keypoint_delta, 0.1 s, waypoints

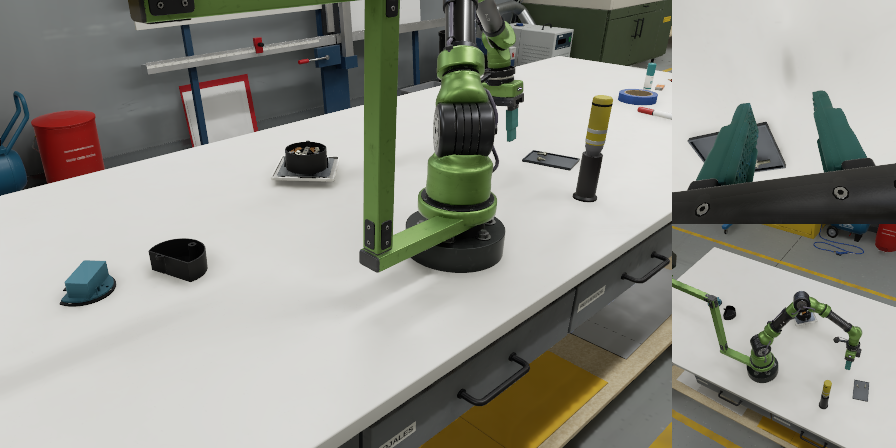R 377 436 1341, 11 99 -4, -73 11 67, 46. Camera 1269, -1 44 90, 100 2 0

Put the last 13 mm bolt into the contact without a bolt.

R560506503452507485486497511
